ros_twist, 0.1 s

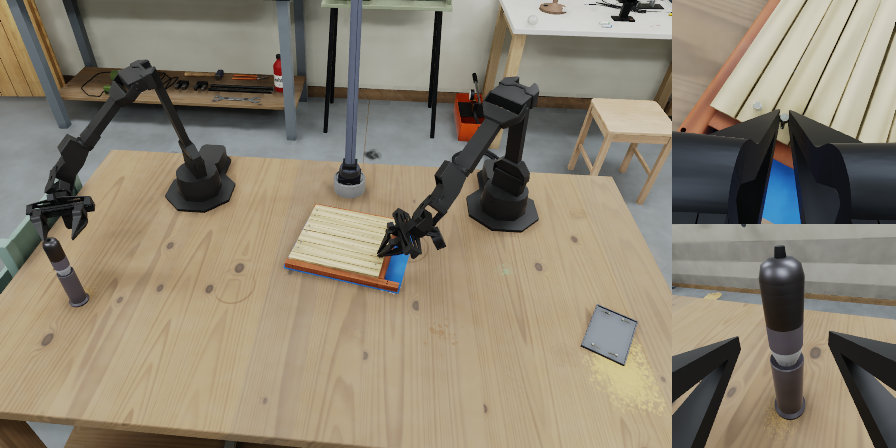R 473 -665 165, 91 33 -26, 34 -94 0, 60. L 338 112 54, 10 -61 -78, -98 -21 4, 6. Camera 1300 84 1005, -74 -7 -66, -10 100 0

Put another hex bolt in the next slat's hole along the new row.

right_twist: {linear: {x: 0.000, y: 0.000, z: 0.000}, angular: {x: 0.00, y: 0.00, z: 0.00}}
right_gripper: {position: 0.060}
left_twist: {linear: {x: 0.002, y: -0.007, z: -0.010}, angular: {x: 0.00, y: 0.00, z: 0.00}}
left_gripper: {position: 0.002}
